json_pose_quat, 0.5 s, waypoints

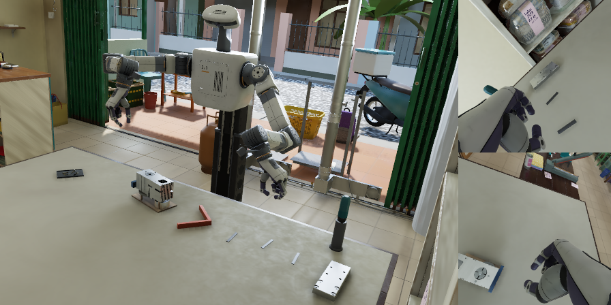R 583 -133 312, -23 26 -94, 89 -34 -31, 10, tips 15 29 125, 16 65 125, 6 44 74, -10 40 66, -21 39 59. L 563 538 174, 0 2 -100, -15 -99 -2, 10, tips 17 -30 106, 18 -65 108, 6 -44 74, -10 -40 66, -22 -38 59. Base. Camera 1751 986 778, -83 -44 -34, -49 86 9
{"right": {"position": [0.583, -0.133, 0.312], "rotation": [0.176, -0.817, -0.549, 0.024], "gripper": 0.010, "thumb": [0.015, 0.029, 0.125], "index": [0.016, 0.065, 0.125], "middle": [0.006, 0.044, 0.074], "ring": [-0.010, 0.040, 0.066], "little": [-0.021, 0.039, 0.059]}, "left": {"position": [0.563, 0.538, 0.174], "rotation": [0.009, -0.997, 0.077, 0.000], "gripper": 0.010, "thumb": [0.017, -0.030, 0.106], "index": [0.018, -0.065, 0.108], "middle": [0.006, -0.044, 0.074], "ring": [-0.010, -0.040, 0.066], "little": [-0.022, -0.038, 0.059]}, "base": [0.000, 0.000, 0.000]}

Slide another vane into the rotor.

{"right": {"position": [0.583, -0.133, 0.313], "index": [0.015, 0.064, 0.125], "little": [-0.022, 0.039, 0.059]}, "left": {"position": [0.577, 0.552, 0.006], "rotation": [0.011, -0.998, 0.063, 0.001], "thumb": [0.017, -0.029, 0.106], "index": [0.017, -0.065, 0.108], "little": [-0.021, -0.038, 0.059]}}
